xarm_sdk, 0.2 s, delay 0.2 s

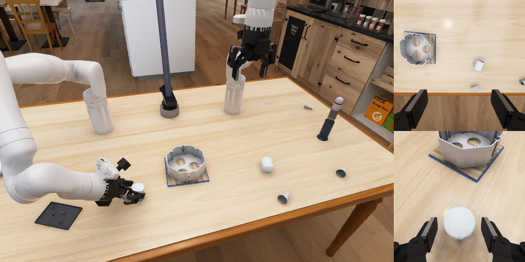R 500 -217 812, -36 61 -70, 86 50 0, 62. L 420 187 1140, 0 0 -100, 0 100 0, 85. Camera 1028 -170 1438, -76 24 -61, 28 96 2
right.set_servo_cartesian([499.6, -217.4, 812.3, 180.0, -45.2, 120.2])
right.set_gripper_position(621)
left.set_servo_cartesian([420.3, 186.7, 1139.9, -179.9, 0.1, -180.0])
left.set_gripper_position(850)

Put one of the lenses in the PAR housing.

right.set_servo_cartesian([497.6, -215.2, 809.8, 179.9, -45.1, 120.2])
right.set_gripper_position(302)
left.set_servo_cartesian([420.3, 186.6, 1139.9, -179.9, 0.1, -180.0])
